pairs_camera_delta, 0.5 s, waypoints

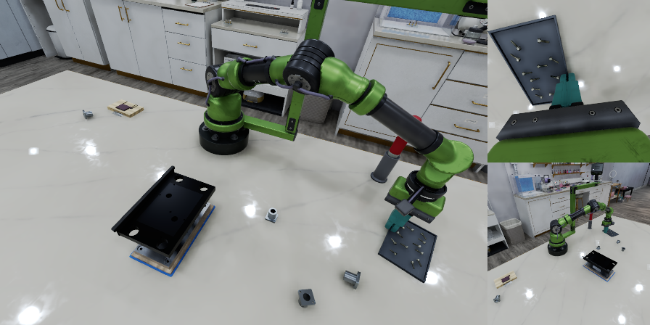R 371 153 591, -6 75 66, -76 -47 46, 3. Camera 500, 6 -74 -67

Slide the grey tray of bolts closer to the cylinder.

position x=-95 y=-24 z=+16 rotation rx=-0.5 ry=+11.4 rz=+10.6 grip=+1
